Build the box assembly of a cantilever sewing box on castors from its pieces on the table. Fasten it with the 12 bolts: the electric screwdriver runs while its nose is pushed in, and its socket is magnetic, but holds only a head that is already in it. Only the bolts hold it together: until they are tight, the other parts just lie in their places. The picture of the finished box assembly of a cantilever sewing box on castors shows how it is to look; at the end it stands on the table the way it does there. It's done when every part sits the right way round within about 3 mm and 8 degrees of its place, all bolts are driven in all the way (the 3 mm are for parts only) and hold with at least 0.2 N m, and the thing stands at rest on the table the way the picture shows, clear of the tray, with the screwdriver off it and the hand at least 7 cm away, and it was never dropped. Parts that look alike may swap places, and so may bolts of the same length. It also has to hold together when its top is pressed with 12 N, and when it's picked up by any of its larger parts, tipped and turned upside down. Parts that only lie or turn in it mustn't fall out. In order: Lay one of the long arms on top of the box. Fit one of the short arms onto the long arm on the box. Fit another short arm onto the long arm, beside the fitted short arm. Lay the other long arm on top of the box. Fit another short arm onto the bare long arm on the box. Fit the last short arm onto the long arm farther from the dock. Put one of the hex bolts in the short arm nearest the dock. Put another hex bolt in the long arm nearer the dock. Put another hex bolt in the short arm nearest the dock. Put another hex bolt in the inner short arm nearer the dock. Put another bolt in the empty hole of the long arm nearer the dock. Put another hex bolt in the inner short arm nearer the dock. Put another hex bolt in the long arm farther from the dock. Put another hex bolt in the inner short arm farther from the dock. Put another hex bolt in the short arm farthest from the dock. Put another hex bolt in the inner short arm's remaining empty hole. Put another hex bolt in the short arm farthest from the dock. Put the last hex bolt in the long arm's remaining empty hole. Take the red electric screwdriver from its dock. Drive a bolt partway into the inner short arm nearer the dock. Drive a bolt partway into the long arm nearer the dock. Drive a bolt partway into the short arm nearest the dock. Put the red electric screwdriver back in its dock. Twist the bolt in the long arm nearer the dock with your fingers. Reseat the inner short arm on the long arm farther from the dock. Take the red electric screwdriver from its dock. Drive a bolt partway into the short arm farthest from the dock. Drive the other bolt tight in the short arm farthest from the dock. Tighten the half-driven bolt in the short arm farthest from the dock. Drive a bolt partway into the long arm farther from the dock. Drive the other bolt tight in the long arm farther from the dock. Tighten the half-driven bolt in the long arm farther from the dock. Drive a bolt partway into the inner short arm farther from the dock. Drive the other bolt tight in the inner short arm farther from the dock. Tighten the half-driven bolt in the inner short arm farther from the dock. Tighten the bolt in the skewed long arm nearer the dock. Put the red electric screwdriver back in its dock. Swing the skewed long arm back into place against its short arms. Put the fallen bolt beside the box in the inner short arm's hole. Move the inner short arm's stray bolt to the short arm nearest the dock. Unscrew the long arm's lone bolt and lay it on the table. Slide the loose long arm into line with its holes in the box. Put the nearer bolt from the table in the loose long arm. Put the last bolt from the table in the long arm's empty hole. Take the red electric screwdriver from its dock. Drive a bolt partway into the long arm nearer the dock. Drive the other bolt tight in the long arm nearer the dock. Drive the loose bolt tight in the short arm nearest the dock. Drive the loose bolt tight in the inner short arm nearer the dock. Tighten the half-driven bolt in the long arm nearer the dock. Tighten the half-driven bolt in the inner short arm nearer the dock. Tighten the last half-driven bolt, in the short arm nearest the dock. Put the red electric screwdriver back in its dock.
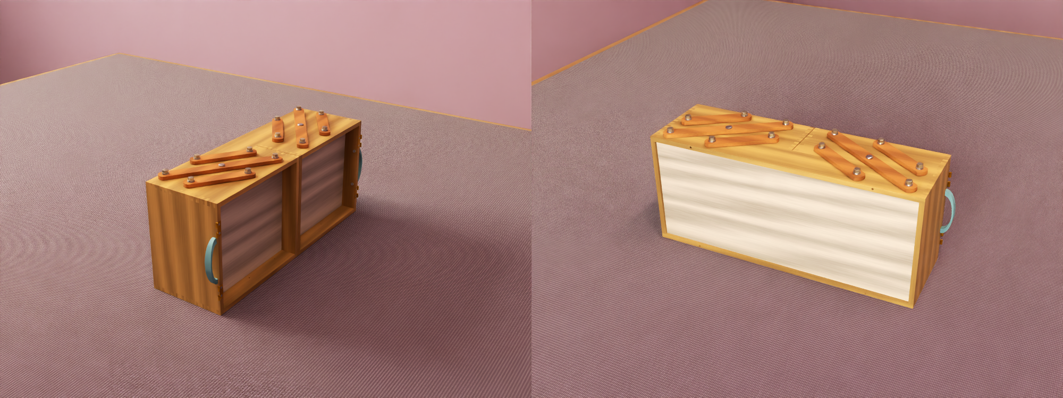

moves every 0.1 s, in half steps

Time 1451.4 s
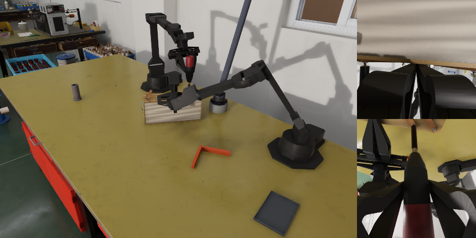C530 R514603525528569433590505543035 L498639531497540592400497498000

hold
hold
hold
R496480494
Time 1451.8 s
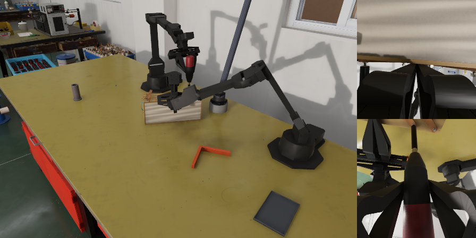C530 R514603525528569433590505543035 L498639531497540592400497498000

R496484494496502498500
R495488496
R494492495498502499500
R495498496500502500500
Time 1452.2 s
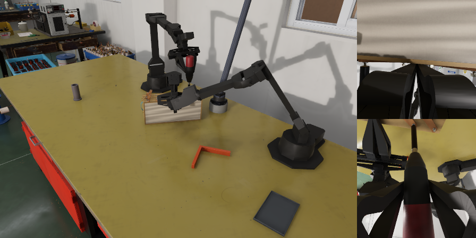C530 R514603525528569433590505543035 L498639531497540592400497498000

R497508497504500502500
R499514497
R501512498504500502500
R501510498
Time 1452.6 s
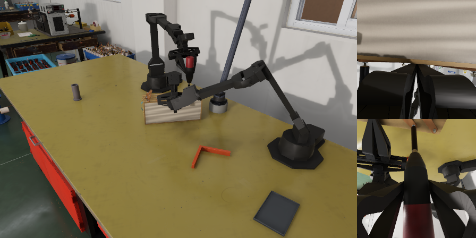C530 R514604525527570434590505543035 L498639531497540592400497498000

R500512500504500502500
R500512500
hold
R500512500
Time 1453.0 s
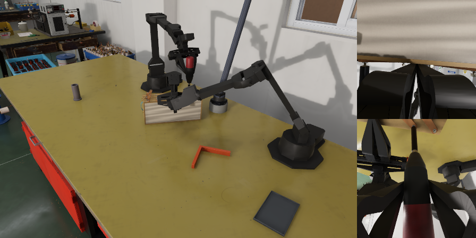C530 R514604524527570434590505543035 L498639531497540592400497498000

hold
R500512500
R498512499504500502500
hold
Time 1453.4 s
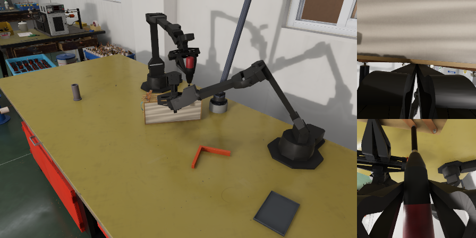C530 R514604524527570434590505543035 L498639531497540592400497498000

R499514502
hold
hold
hold
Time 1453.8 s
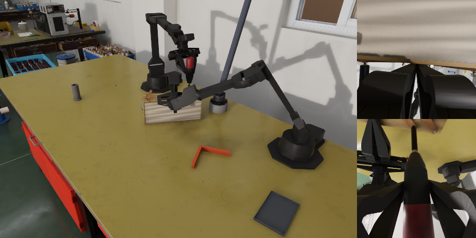C530 R515604524527570434590505543035 L498639531497540592400497498000

hold
hold
hold
hold
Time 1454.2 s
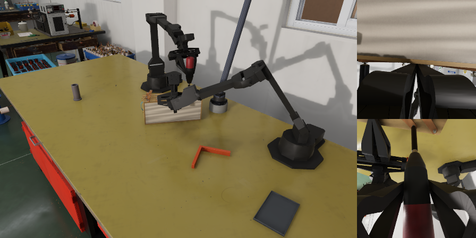C530 R515604524527570434590505543035 L498639531497540592400497498000

hold
hold
hold
hold
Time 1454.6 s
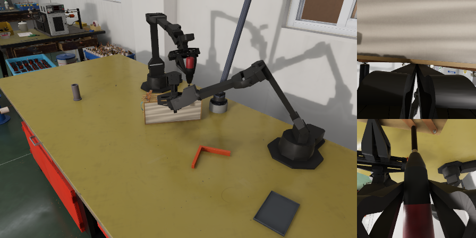C530 R515604524527570434590505543035 L498639531497540592400497498000

hold
hold
R497514501
hold
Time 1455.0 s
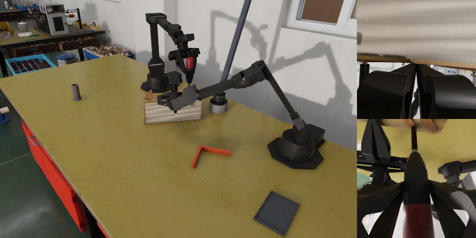C530 R515604524527570434590505543035 L498639531497540592400497498000

R497514501505500502500
hold
hold
hold
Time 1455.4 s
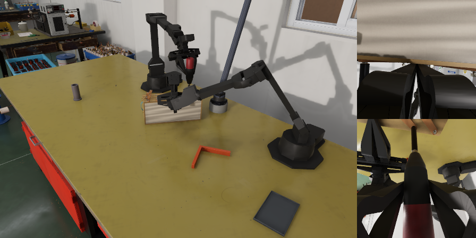C530 R515605524527571435590505543035 L498639531497540592400497498000

R497510501
hold
R498512499
hold
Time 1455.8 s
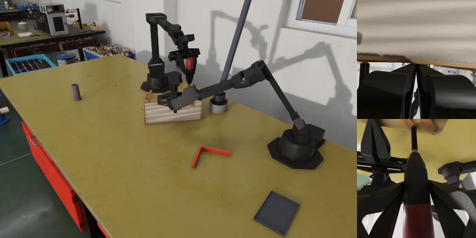C530 R515605524527571435590505543035 L498639531497540592400497498000

hold
hold
hold
hold
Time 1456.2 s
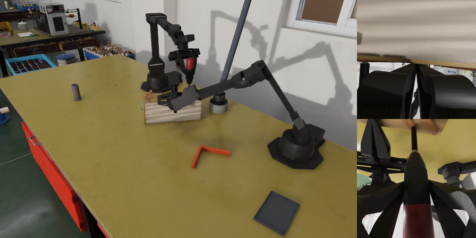C530 R515605524527571435590505543035 L498639531497540592400497498000

hold
hold
hold
hold
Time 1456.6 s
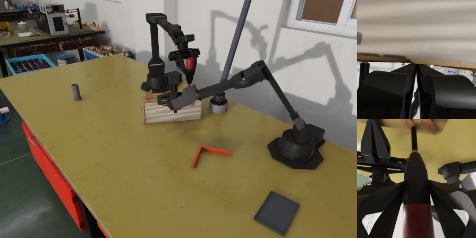C530 R515605524527571435590505543035 L498639531497540592400497498000

hold
hold
hold
R499508502
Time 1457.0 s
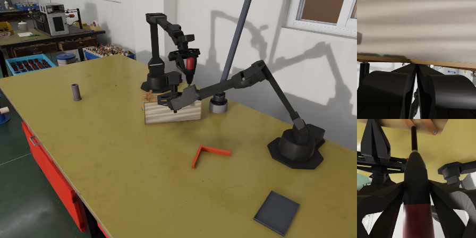C530 R515605524527571435590505543035 L498639531497540592400497498000

R501484498496500498500
R503452497487500494500
R503436497485500493500
R503430497485500493500
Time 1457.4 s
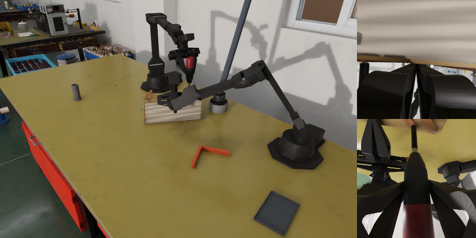C530 R515604524527570434590505543035 L498639531497540592400497498000

R503426497
R502422496
R502418496
R498426499487500494500
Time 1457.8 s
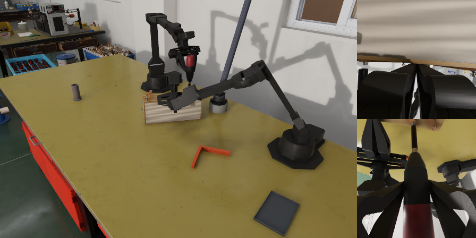C530 R515601524528570434590505543035 L498639531497540592400497498000

R497428501
R497430501
hold
hold
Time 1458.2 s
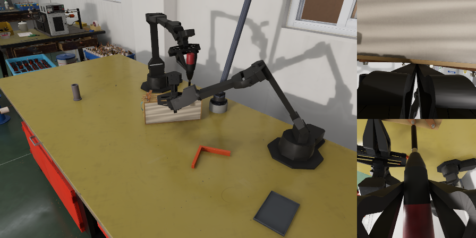C530 R515599525528571435590505543035 L498639531497540592400497498000

hold
hold
hold
hold
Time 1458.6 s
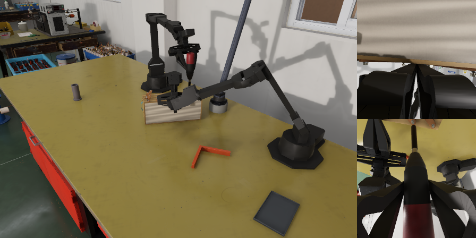C530 R515599525528571435590505543035 L498639531497540592400497498000

hold
hold
hold
hold
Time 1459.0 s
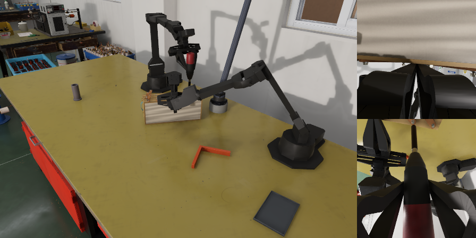C530 R515599525528571435590505543035 L498639531497540592400497498000

hold
hold
hold
hold
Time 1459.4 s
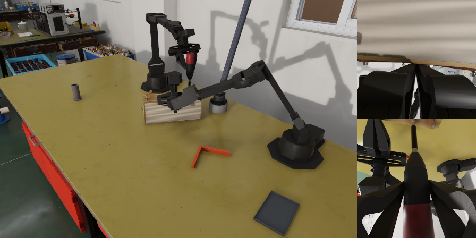C530 R515599525528571435590505543035 L498639531497540592400497498000

hold
hold
hold
hold
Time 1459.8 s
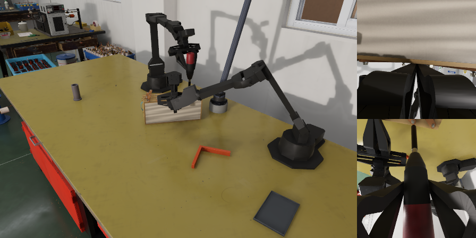C530 R515599525528570435590505543035 L498639531497540592400497498000

hold
hold
hold
hold
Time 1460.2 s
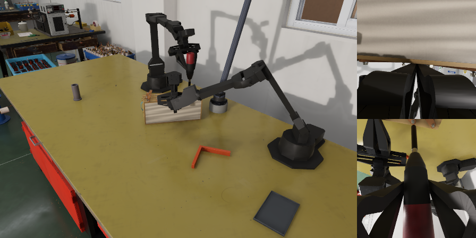C530 R515599525528570435590505543035 L498639531497540592400497498000

hold
hold
hold
hold
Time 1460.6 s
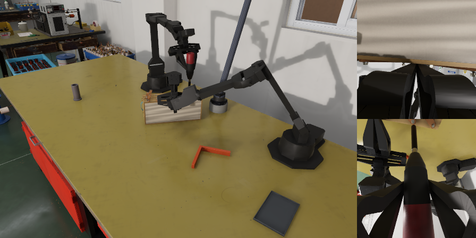C530 R515599525528570435590505543035 L498639531497540592400497498000

hold
hold
R493446501487502494500
R486450507
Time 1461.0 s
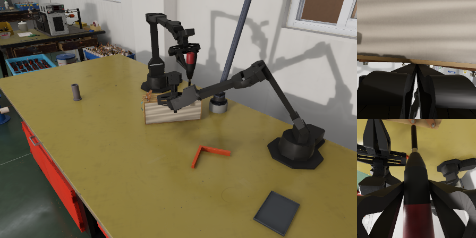C530 R515599525528570435590505543035 L498639531497540592400497498000

R473452512489506495500
R457456518489510495500
R442460522489512495500
R431462526489514495500
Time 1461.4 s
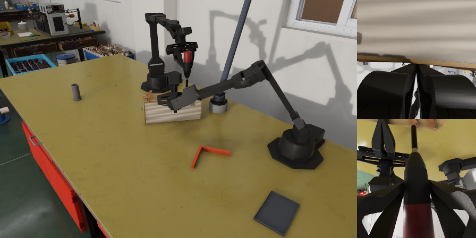C530 R512598526526570433591505541035 L498639531497540592400497498000

R432466524488514497500
R443470520488512497500
R461474513
R477476507
